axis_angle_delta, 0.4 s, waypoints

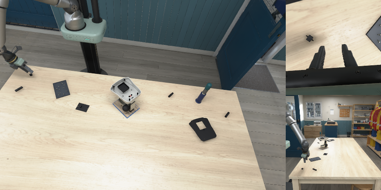R 471 -231 850, -11 32 -94, 23 93 29, 37. Base. Camera 1219 567 1788, -57 3 -82, -8 99 9

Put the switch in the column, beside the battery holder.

position: -2.3 -2.7 -3.0; rotation: 0.09 0.60 -0.79 33.8
base: -0.1 0.0 0.0
